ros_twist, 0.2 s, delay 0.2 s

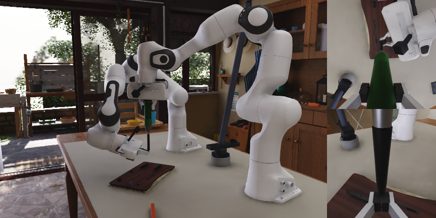R 403 -23 114, -83 49 -26, 50 86 0, 1. L 393 -17 325, 1 0 -100, 58 -81 0, 33. Camera 863 1145 487, -42 -90 -14, -90 43 -1

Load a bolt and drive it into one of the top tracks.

right_twist: {linear: {x: 0.000, y: 0.000, z: 0.000}, angular: {x: 0.01, y: -0.02, z: 0.00}}
right_gripper: {position: 0.018}
left_twist: {linear: {x: 0.000, y: 0.000, z: 0.000}, angular: {x: 0.00, y: 0.00, z: 0.00}}
left_gripper: {position: 0.000}
